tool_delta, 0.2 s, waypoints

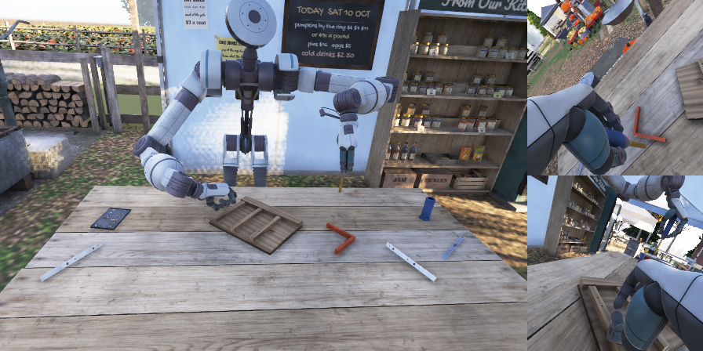R -124 691 1129, 29 91 29, 90 -36 24, 0, tips 24 45 133, 27 72 136, 9 54 92. L 346 466 1109, 18 98 9, 8 -10 99, 21, tips 21 -30 153, 34 -74 154, 9 -70 155. Base. Camera 750, 2 43 90, 100 -5 0

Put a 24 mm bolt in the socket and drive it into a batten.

R494484494512499485500t500501500i500499500m500500500 L500500499500500501486t502474492i497515494m498511494 B501500500
